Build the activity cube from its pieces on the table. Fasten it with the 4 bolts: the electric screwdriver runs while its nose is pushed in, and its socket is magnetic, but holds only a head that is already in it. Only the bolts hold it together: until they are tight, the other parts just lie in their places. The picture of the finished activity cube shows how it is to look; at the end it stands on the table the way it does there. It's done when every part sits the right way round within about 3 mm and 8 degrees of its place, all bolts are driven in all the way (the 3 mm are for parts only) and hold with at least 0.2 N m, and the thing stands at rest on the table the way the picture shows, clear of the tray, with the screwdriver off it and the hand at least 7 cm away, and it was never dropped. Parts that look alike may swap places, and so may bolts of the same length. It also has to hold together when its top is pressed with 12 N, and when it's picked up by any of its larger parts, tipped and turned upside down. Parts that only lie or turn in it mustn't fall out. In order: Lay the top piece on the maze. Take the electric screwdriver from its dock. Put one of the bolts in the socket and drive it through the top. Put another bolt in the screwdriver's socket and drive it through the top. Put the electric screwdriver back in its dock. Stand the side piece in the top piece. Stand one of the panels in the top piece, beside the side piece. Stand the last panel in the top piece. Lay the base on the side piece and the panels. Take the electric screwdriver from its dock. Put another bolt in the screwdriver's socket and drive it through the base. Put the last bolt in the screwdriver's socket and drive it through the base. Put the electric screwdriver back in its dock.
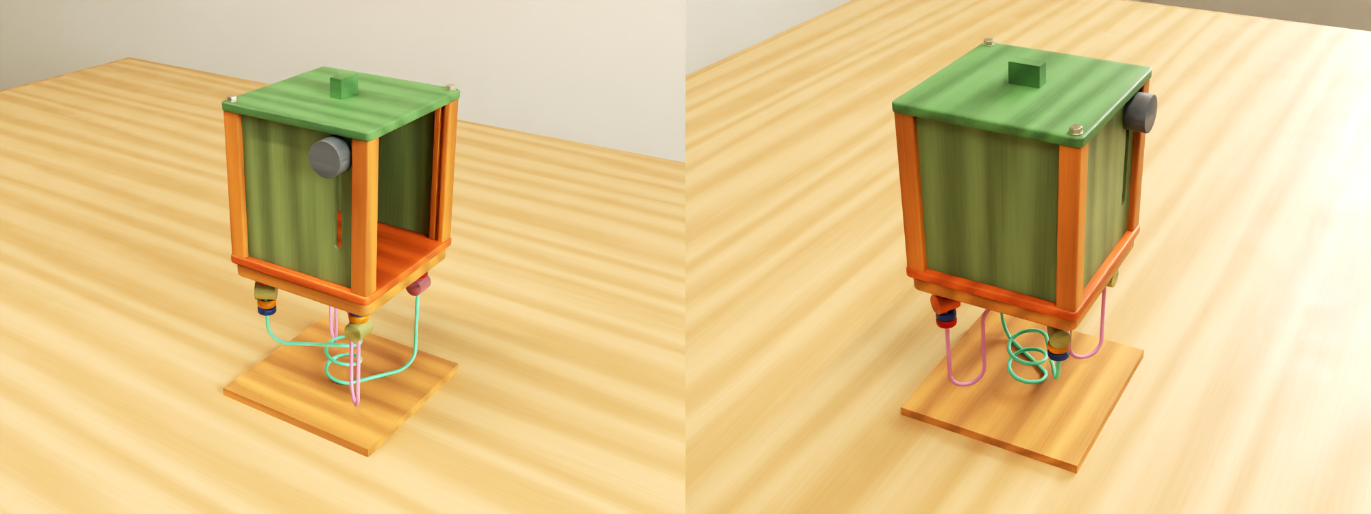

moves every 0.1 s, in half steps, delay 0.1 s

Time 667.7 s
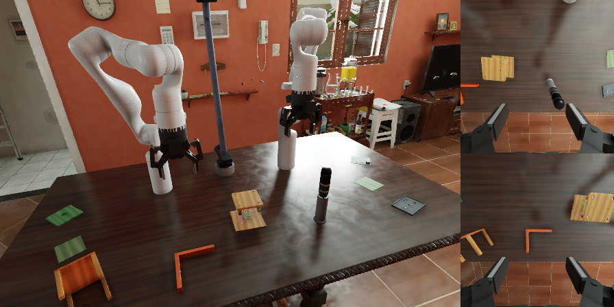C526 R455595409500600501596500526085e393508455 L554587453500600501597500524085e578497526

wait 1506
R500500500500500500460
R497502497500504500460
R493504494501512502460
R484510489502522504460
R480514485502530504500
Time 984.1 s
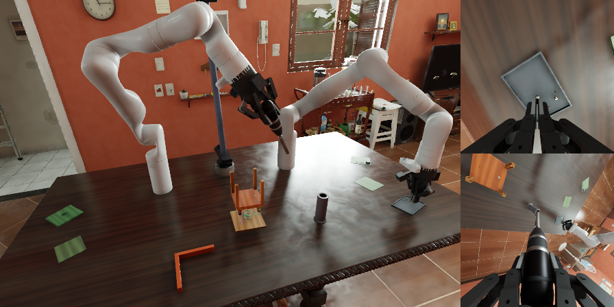C526 R524559423559581502566450556036e405518439 L673661453500600500501500600002e628533495

L429446496492488512500
L405458493489486516500
L398462490488484518500
L395464494489484520500e464458533
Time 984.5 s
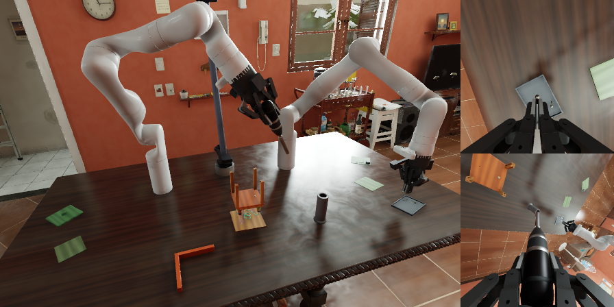C526 R524559423559581502566450556036e405518439 L659649452492600494494506600002e622523502

L393464494489484520500
L392464492489484520500
L396462493489484520500
L397462495489484520500
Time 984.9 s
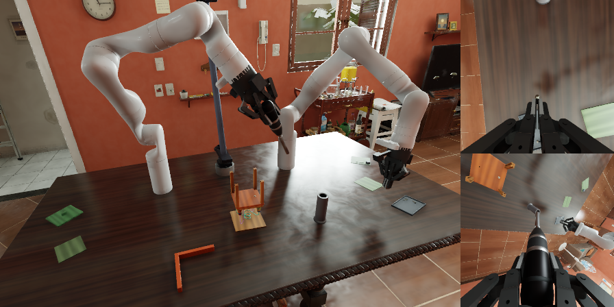C526 R524559423559581502566450556036e405518439 L637641451480597485481512597002e614514509

L395460495490484522500
L394462496490486522500
L395462495490486522500
L397462495490486522500
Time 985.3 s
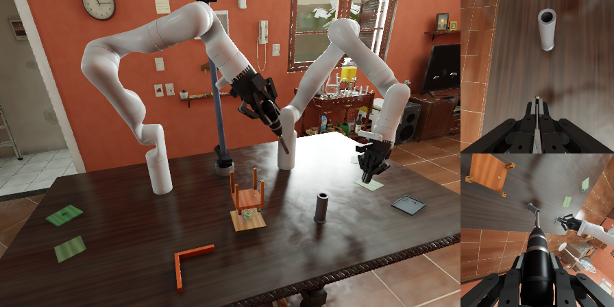C526 R524559423559581502566450556036e405518439 L615633449469592475468515594002e607507517

L397460495493486523500
L397460495493486523500e464480527
L396462493493486523500
L396462493493486523500
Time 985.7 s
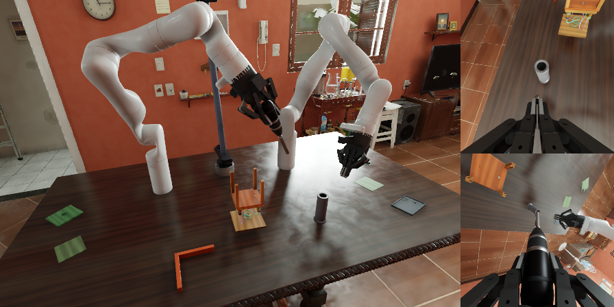C526 R524559423559581502566450556036e405518439 L594624448459585466456514589002e599502524

L398462492493486525500
L398462490493488525500
L395460489493488525500
L395460489493488525500
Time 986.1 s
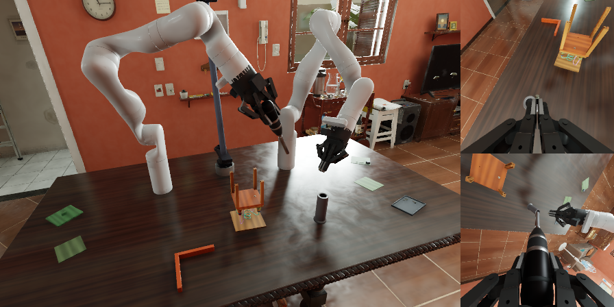C526 R524559423559581502566450556036e405518439 L572616446449575458445509583002e593499529

L399460489493488523500
L414462492494492520500
L433462492496494515500
L458464488
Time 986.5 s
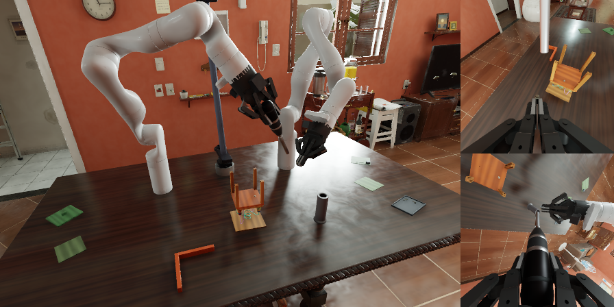C526 R524559423559581502566450556036e405518439 L551608445441565451438503578002e586497533

L475468487
L490480491498500501500
hold
hold
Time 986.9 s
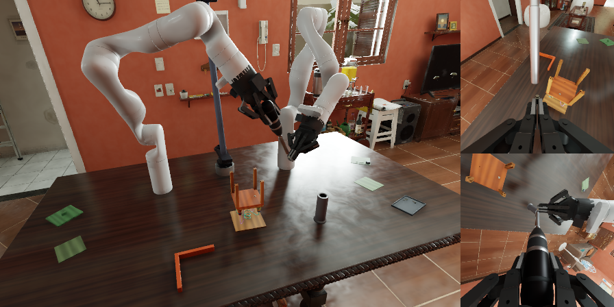C526 R524559423559581502566450556036e405518439 L545602442440562450437502577002e582496536

hold
hold
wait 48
L499498498
L498494494499500503500
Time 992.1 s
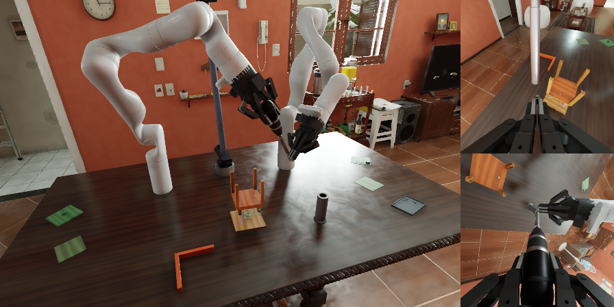C526 R524559423559581502566450556036e405518439 L545602442440562449437502577002e582496536

L494490492
L495490493
L496490495
L496492495
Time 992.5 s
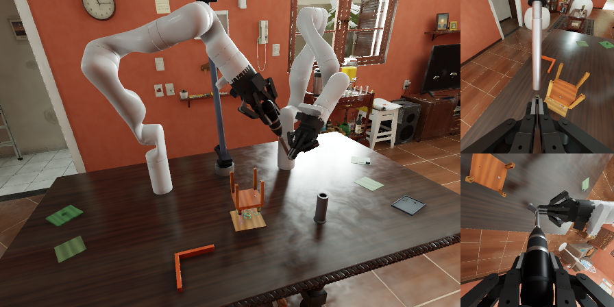C526 R524559423559581502566450556036e405518439 L544600441439561449437501577002e582496536

L496492495
L497490497
L497488497
L497490497
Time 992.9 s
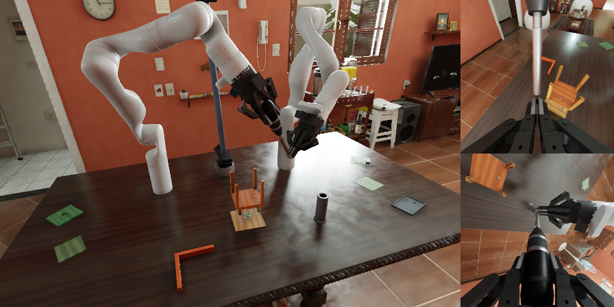C526 R524559423559581502566450556036e405518439 L544598440439561449437501577002e581496537

L497492497
hold
L497498499499500503500
hold
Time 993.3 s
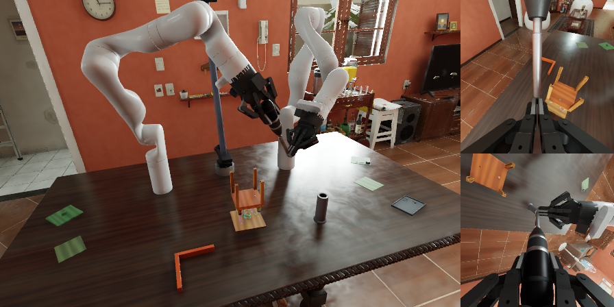C526 R524559423559581502566450556036e405518439 L543597440439561449437501577002e580495538

L499498498
hold
hold
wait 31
R501502502503510503500
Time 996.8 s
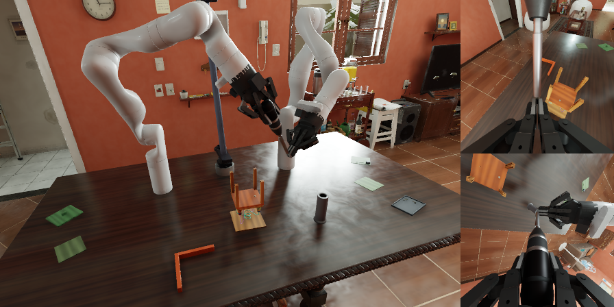C526 R524559423559581502566450556036e405518439 L543597440439561449436501577002e580495537

R501502502510526509500 L497496497
R501502502517540514500 L497496497
R501500502521544517500
R501502502519544518500
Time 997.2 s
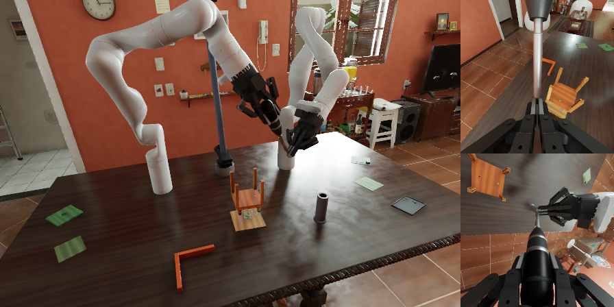C526 R523559423554584499577451541036e408515443 L543597440439561449436501577002e580495537

R502502504518544516500
hold
R501502502494488496500
R500502500482460484500e452514475
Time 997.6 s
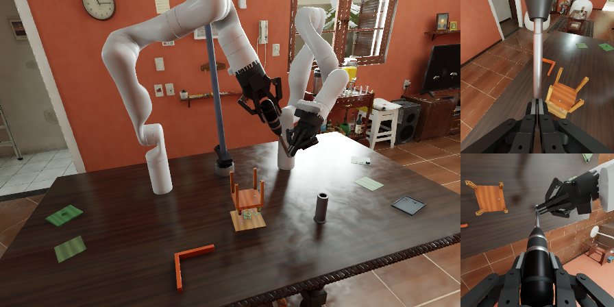C526 R524558424544590496589456512036e417512447 L543597440439561449437501577002e580495537

R500504500480452480500
R499504498481450482500
R500502500479450483500
R501502502479450481500
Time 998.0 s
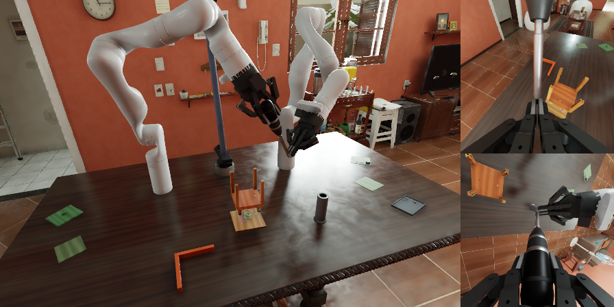C526 R523559424556583499574450545036e407515442 L543597440439561449436501577002e581495537

R503502501479450481500
R502502499479450483500e480562434
R502502499481450482500e490582422
R499504498485460485500e496576432
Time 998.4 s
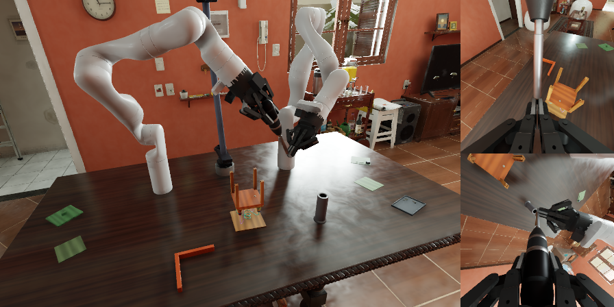C526 R524559423565576508545453576036e400524431 L543597440439561449436501577002e580495537

R501504497494480492500
hold
hold
hold
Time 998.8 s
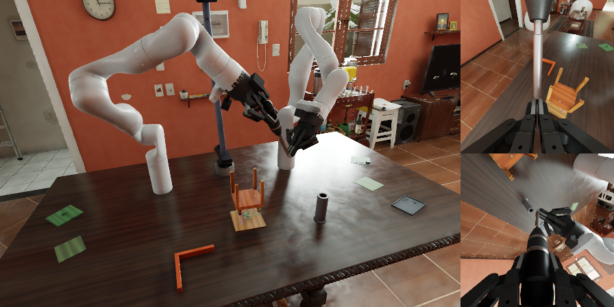C526 R523559423568572515528456585036e399534423 L543596439439561449436501577002e580495537

hold
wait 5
R501502502
hold
hold
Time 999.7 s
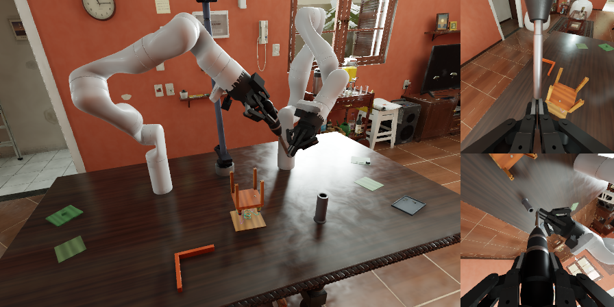C526 R524559423568572515528456585036e400534423 L543596440439561449436501577002e580495537

hold
hold
hold
hold
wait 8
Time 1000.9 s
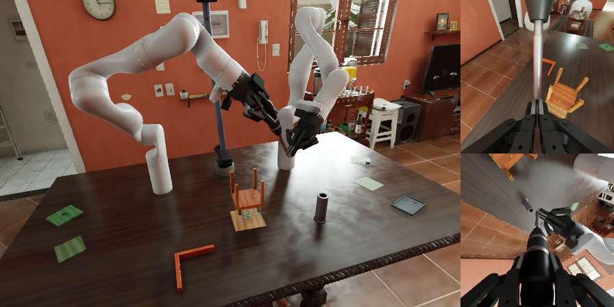C526 R523559423568572515528456585036e399534423 L543596440439561449436501577002e580495537

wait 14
R503502501503506503500
R502502499510522509500
R501500502515538515500
R502500504518544516500 L497496499
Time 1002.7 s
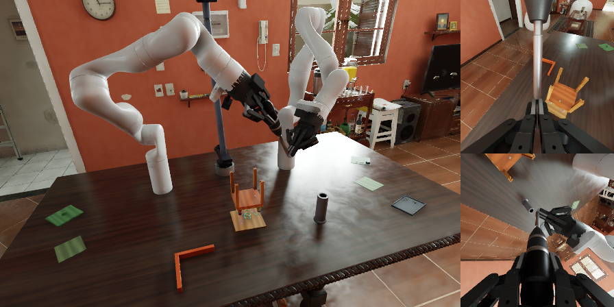C526 R523559423567573513534453581036e400532424 L543597440439561449436501577002e580495537

R502500504519546518500
R501500502519546518500
R502500504512530512500
R501498502497496497500
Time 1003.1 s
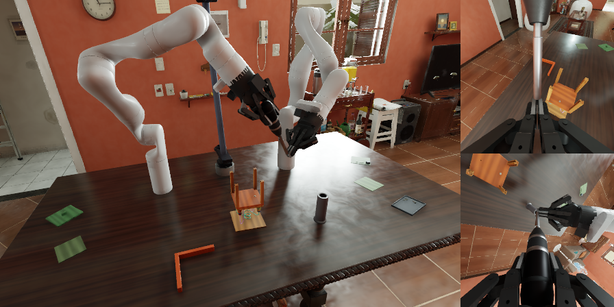C526 R523559423560580503563450559036e404522434 L543596440439561449437501577002e580495537

R501500502485466487500
R500500500481452482500e475558443
R500502500480450480500e489578429
R501502502480450480500e501594421
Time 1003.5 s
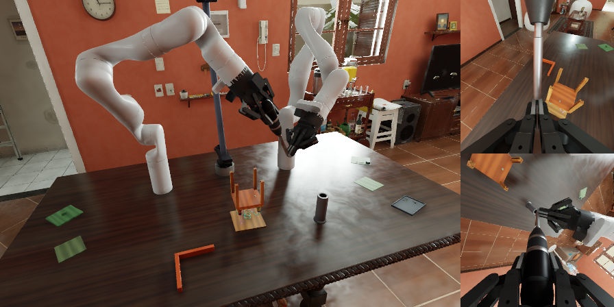C526 R523559423564577507550452572036e401526430 L543596439439560449437501577002e580495537

R500500500480450480500e517604423
R503500501480450480500e532606429
R502502499484454483500e539592444
R502502499490468487500e531562467
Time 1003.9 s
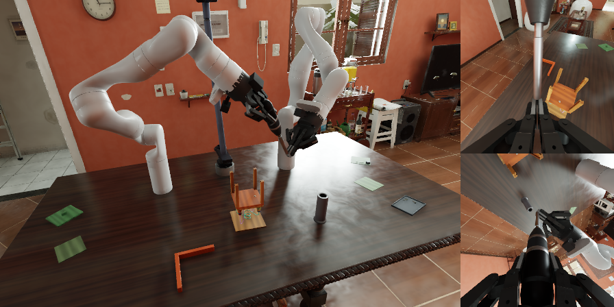C526 R523559423569570519514461591036e403545415 L543596439439561449437501577002e580495538

R503502501494482492500e520538480
R502498506496488495500e526536484
R503496507494488496500e544546481
R501500502496488495500e553562477
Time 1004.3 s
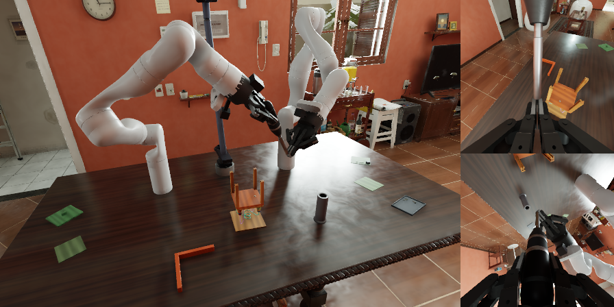C526 R524559423569567526496467594036e409556409 L543596440439561449437501577002e580495537

R502498504498486494500e574574479
R502496504498486494500e594582485
R503500501498488494500e603576497
Re570554500
